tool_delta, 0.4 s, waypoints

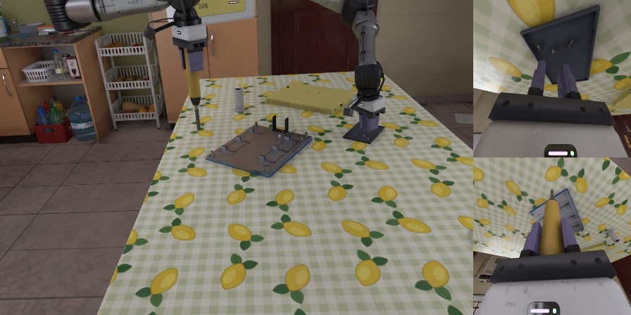R -131 248 1005, 0 100 0, -56 0 83, 31. L 417 528 1188, 16 98 8, -44 0 90, 24. Base. Camera 571, -3 47 88, 100 6 0

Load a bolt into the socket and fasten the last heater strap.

R500500499500500500469 L500498506500500498500
